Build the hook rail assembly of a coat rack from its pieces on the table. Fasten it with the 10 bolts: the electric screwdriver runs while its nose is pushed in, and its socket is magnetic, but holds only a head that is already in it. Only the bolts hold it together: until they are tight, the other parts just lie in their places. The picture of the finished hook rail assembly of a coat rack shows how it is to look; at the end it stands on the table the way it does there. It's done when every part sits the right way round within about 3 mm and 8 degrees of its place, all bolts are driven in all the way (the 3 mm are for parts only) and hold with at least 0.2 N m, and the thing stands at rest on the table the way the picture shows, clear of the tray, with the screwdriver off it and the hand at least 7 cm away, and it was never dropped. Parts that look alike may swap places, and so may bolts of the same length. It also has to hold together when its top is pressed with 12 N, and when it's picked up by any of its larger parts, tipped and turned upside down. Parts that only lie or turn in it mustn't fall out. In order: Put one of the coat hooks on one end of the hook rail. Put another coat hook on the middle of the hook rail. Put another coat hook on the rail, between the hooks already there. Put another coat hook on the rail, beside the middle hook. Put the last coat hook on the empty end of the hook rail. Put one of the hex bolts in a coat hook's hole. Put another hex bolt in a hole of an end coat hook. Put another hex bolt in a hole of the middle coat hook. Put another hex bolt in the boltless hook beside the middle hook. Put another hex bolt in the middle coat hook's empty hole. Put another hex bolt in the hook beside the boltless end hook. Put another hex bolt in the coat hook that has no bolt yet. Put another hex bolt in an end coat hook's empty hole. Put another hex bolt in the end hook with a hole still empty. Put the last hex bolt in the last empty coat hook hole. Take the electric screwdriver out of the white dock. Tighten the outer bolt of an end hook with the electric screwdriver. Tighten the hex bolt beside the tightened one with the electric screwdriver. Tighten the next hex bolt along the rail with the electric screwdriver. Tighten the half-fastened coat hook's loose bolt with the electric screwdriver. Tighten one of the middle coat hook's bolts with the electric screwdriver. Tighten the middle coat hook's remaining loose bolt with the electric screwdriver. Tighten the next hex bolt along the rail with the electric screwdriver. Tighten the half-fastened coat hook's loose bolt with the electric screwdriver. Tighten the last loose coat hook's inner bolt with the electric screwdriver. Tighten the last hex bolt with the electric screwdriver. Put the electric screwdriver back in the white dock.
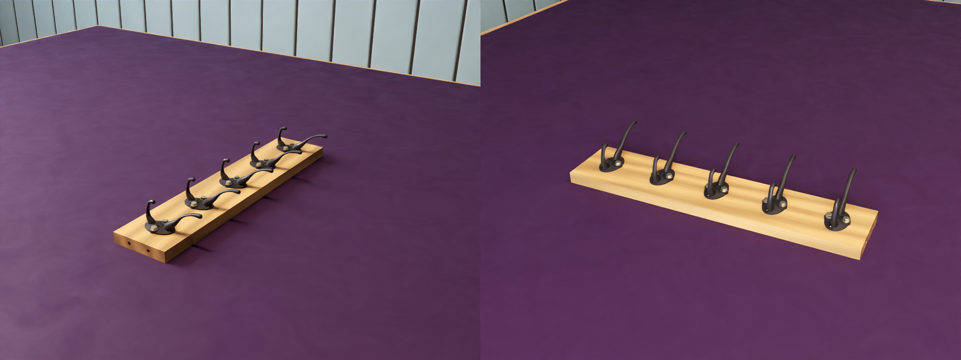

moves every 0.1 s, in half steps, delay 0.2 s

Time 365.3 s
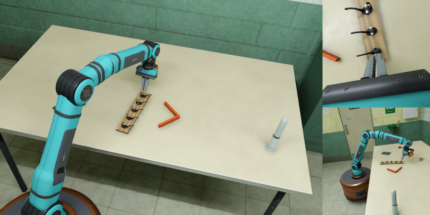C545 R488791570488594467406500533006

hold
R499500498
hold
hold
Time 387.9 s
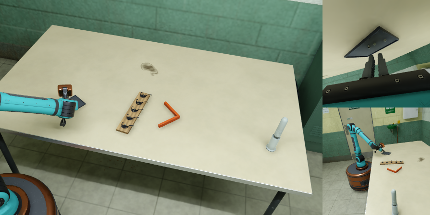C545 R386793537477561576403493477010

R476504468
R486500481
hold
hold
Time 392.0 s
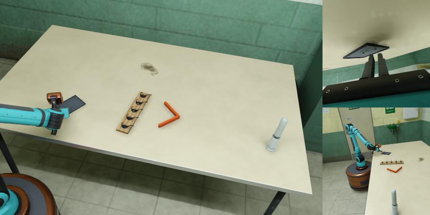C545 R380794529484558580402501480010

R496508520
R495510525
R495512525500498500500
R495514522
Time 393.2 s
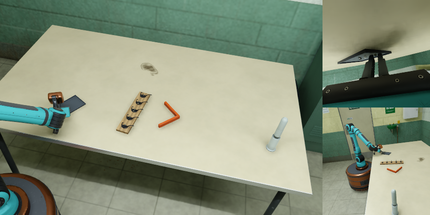C545 R379799535483557580402502478010

R498498498500500500508
hold
R498498500500500500497
hold
hold
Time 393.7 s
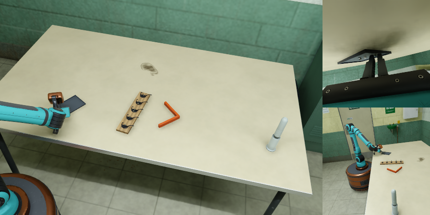C545 R379799535483557580402502478008

hold
R500498498
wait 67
R498496500
R498486500
R498470500
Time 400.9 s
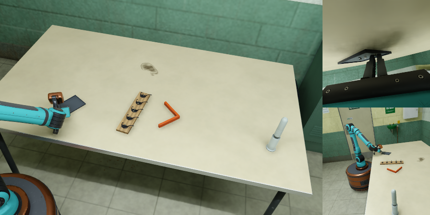C545 R379799535483557580402502478006

R502448500500504510500
R510432502498512520500
R535436508492524535500
R561452512485534546500
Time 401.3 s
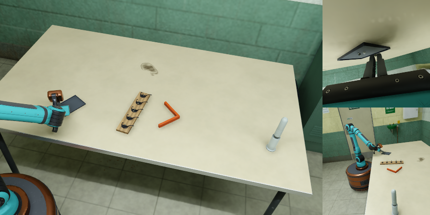C545 R379794535482557580402499479006

R582468518478542555500
R590480521473548557500
R591486521471552558500
R588488522471554559500
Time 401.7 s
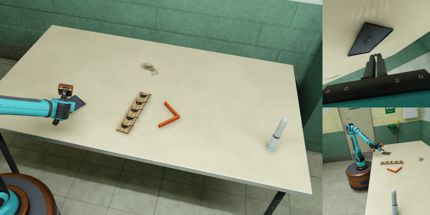C545 R388787537482559579403474498006

R585492521472556559500
R584492520471558559500
R582494520470560558500
R582494520470562555500
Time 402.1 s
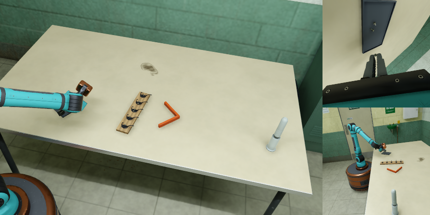C545 R402786541484566574421447530006

R579496521470564554500
R578496520472566553500
R578494522473568551500
R578494521473570549500
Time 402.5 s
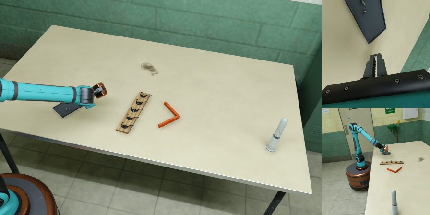C545 R415785544486572568456434561006

R578496520473572547500
R576500518474572545500
R575500518475574545500
R576498521478576542500
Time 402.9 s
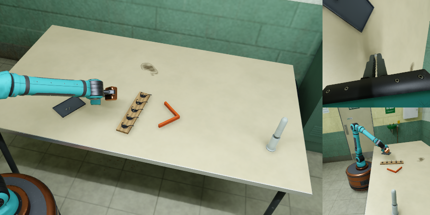C545 R428785547489578561501439579006

R577496521479578542500
R577496522479578540500
R578498521480578538500
R578500520481580536500
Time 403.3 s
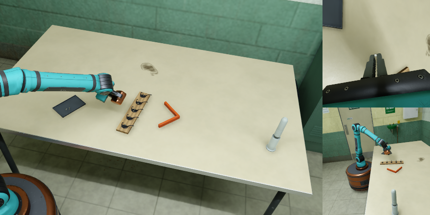C545 R440785551493583555547454576006

R581500521483580532500
R582498521485582529500
R583496523486582527500
R584496525489582526500
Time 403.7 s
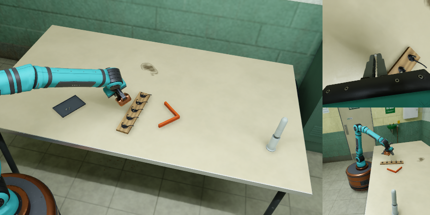C545 R453785554498588548582474551006

R589498525490582524500
R593500525492580523500
R591502524495576519500
R587502522495568516500
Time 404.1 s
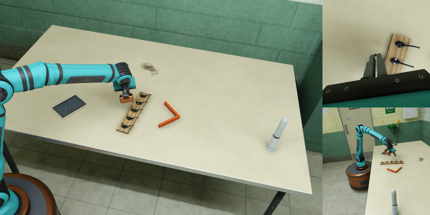C545 R467785558505591541599489511006

R577504520497556512500
R565504514499542508500
R545510510499526504500
R524514505
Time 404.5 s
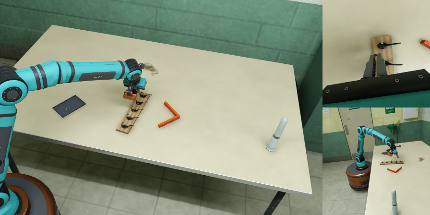C545 R481786561510593536597499475006

R511516503
R503516501
R500516500
R497512499
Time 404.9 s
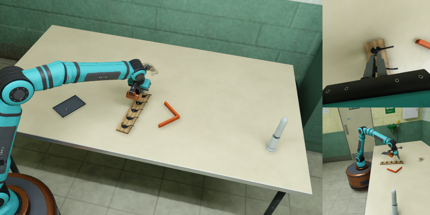C545 R486788563512593535594500467006

R497508499
hold
hold
hold
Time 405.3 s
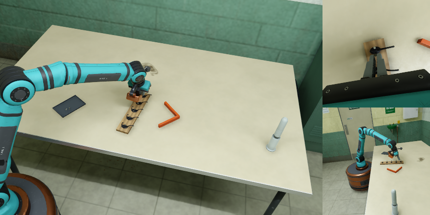C545 R486791563512593535595500467006

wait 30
R497498499
R498500501
R496504501
R497510503
R497514503
R497514503
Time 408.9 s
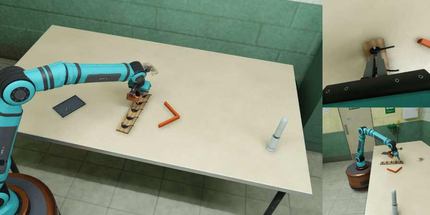C545 R486791563512593535595500467006

R496510501
hold
R497502499
R497504499
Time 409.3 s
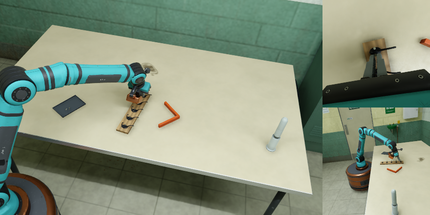C545 R486794563512593535595500467006

R497506499
R497506499
R498506501
hold
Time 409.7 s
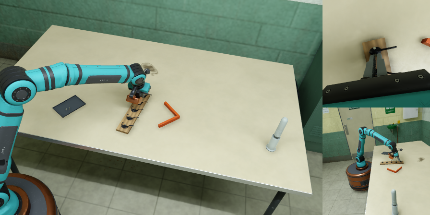C545 R486795563512593535595500467006

R498502501
R497502499
R497502499
R497502499
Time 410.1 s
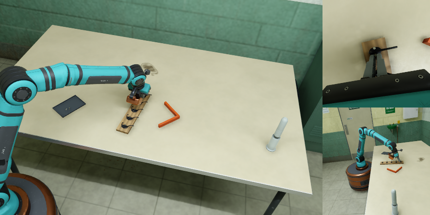C545 R486796563512593535595500467006

hold
R497500499
R497500499
hold
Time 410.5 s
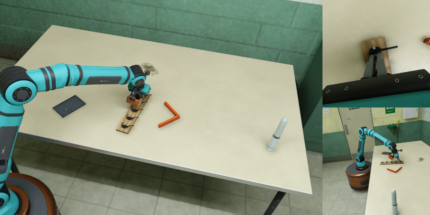C545 R486797563512593535595500467006

R498502501
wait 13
R498500501
hold
R497500503
hold
R496500501
R495500498
R496496495
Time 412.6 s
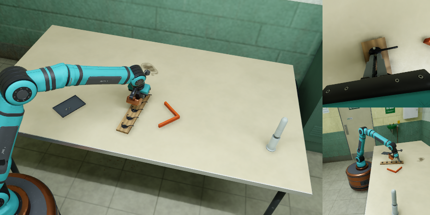C545 R486797563512593535595500467006

R499496496
hold
R502498499
hold
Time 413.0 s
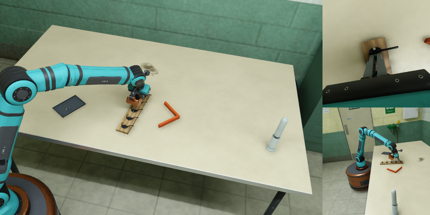C545 R485797563512593535595500467006

R499498503
hold
R496496501
hold
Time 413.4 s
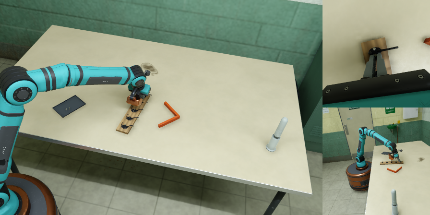C545 R486798563512593535595500467006

R497496499
hold
hold
hold
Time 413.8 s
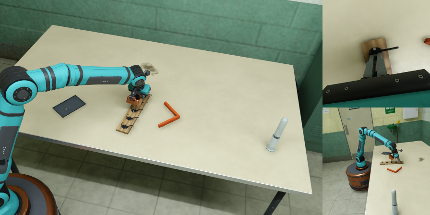C545 R486798563512593535595500467006

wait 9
R497498499500500500506
hold
hold
R497494499
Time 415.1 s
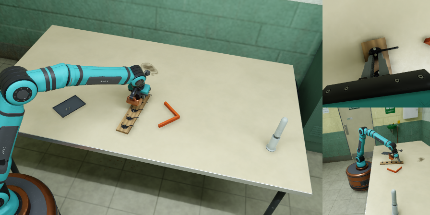C545 R486798563512593535595500467012

R497490497
R499486496
R498482494
R497480492
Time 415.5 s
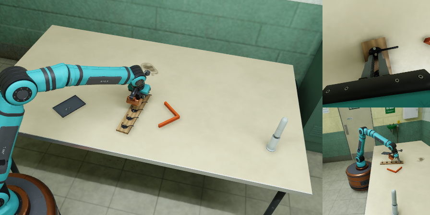C545 R485797563512593535595500467012

R495480493
R496482495
R497488497
R497492497
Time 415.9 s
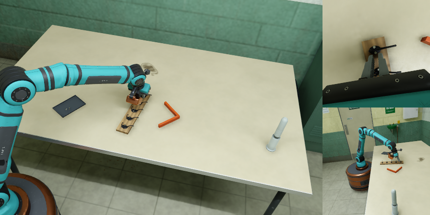C545 R485795562512593535595500467012

hold
R497496499
hold
hold
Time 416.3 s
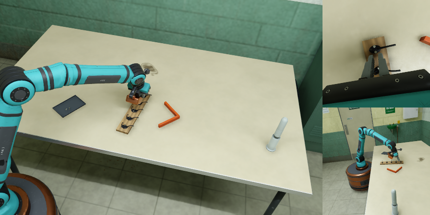C545 R485794562512593535595500467012

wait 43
R497488499500500500503
R498474501
R494456500501492497495
R484444497502478495500
R463444490505460490500
R435454479506442486500
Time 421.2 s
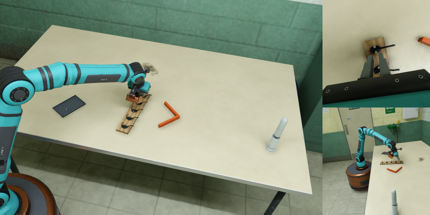C545 R485791562512593535595500468014

R413470473507430480500
R402484470508422476500
R402490471510420473500
R403490473511418470500
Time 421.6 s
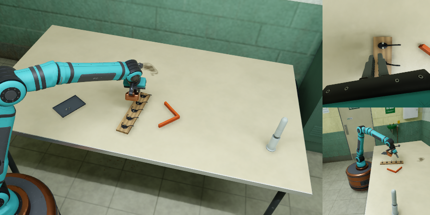C545 R477784559508591540600494494010

R405492474513418468500
R407494476513418464500
R411496476514420463500
R414496475516420461500
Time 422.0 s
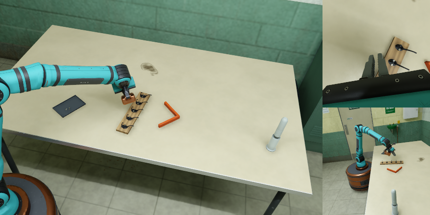C545 R462783555503588547591477536010

R414496474516420458500
R416496473518422455500
R418498472519424453500
R418498475520426452500
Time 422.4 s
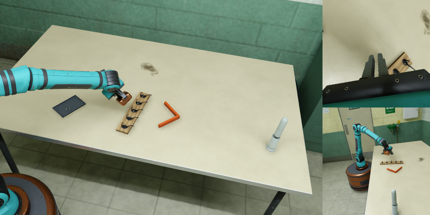C545 R449783551499584555560457567010

R419498475520426448500
R419498477520428446500
R417500475520430442500
R417500474521432441500
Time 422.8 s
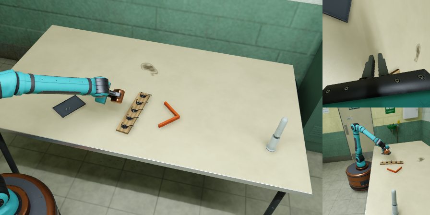C545 R436783547496578562516439578010

R416500475521432440500
R413500475521434440500
R413500473521436439500
R412502472521438436500
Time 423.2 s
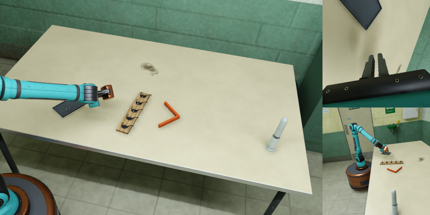C545 R423783543496572569467434567010

R411502471520442436500
R410504471520444434500
R407506471520446435500
R404508470519446435500
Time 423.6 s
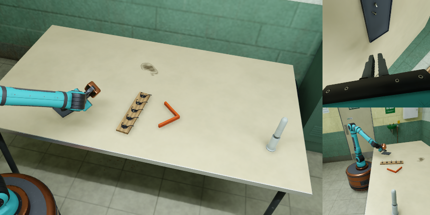C545 R410783539495566575427447542010

R405512474518450438500
R410520475514456442500
R427530480509464450500
R449542484505474462500
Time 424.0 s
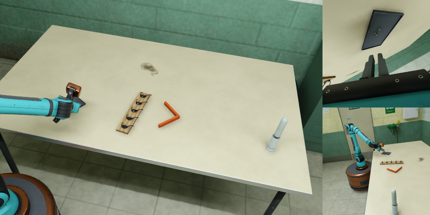C545 R395785535495560580404475513010

R472544491501482474500
R488536496
R494524498
hold
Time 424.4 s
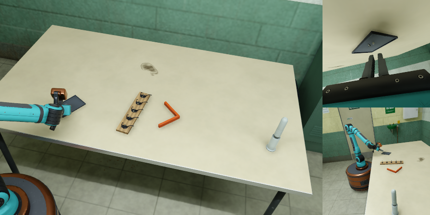C545 R386790532496558582400499496010

hold
R498500498
hold
hold
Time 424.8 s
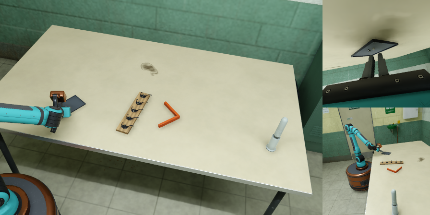C545 R385794532496558581400501494010

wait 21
R500498500
R500500504500502500500
R500502508
R501506514500504500500
R501508518502506498500
R503510522502506498500
R501512520502506498500
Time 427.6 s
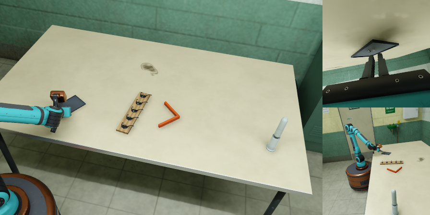C545 R385794533497558581400501495010

R501514518500506500500
R500514512500506500500
R500514508
R500510502
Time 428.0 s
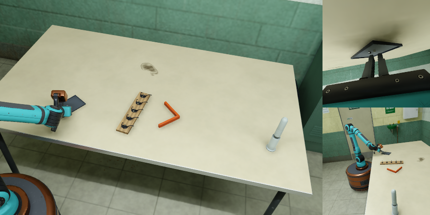C545 R386796537500558582400502499010

R500508500
hold
hold
hold
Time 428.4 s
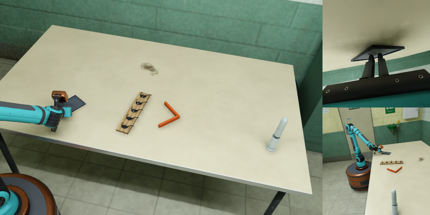C545 R386799538501558582400501500010

R500498498500500500497
hold
hold
hold
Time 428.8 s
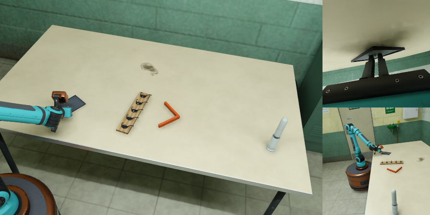C545 R386799538501558582400501500006

R498498500
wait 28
R500492498
R500478498
R500462498502502504500
R504442498504508516500
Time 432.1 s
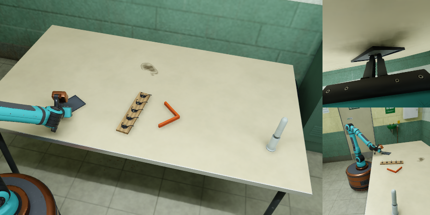C545 R386799538501558582400501500006

R514436494504516530500
R536442483501530546500
R557456474494542558500
R572468467491552567500
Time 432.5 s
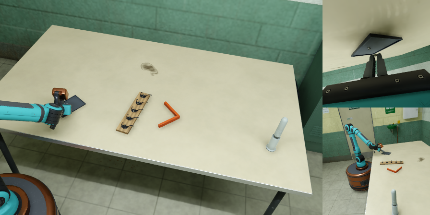C545 R387792538500557582400495504006

R578478465487556568500
R575484467486560569500
R572490469486562569500
R570492470486562569500
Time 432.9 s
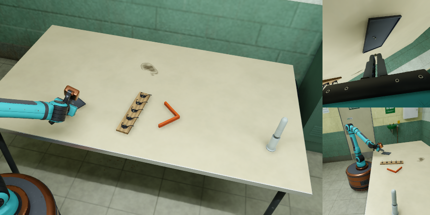C545 R396786533501559580411463528006

R570496469485564569500
R570496469484564568500
R567498471484566565500
R565496472484568565500
